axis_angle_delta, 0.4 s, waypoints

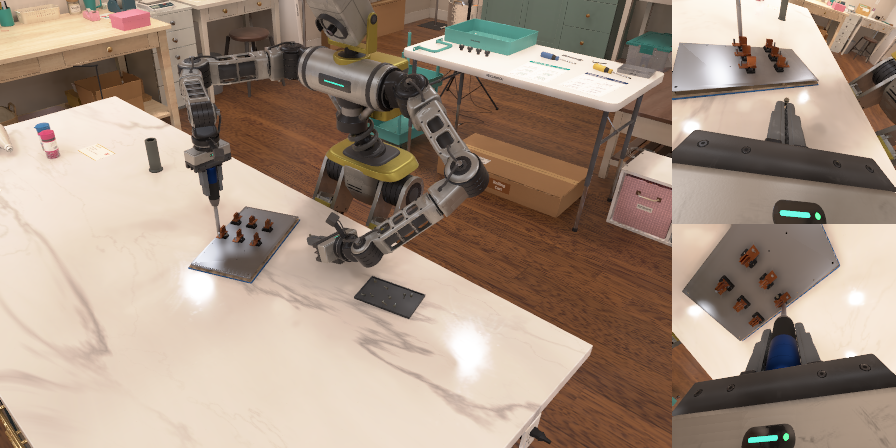R 473 -111 927, 0 1 -100, 100 -5 0, 31. L 361 149 820, -8 -94 -33, -100 9 0, 2. Base. Camera 1246 1035 1683, -62 -56 -54, -67 74 0

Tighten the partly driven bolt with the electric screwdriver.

right position: 0.0 0.0 0.6; rotation: 0.51 -0.85 -0.12 0.3; gripper: 0.0
left position: 0.0 0.0 0.0; gripper: 0.0
base: 0.0 0.0 0.0
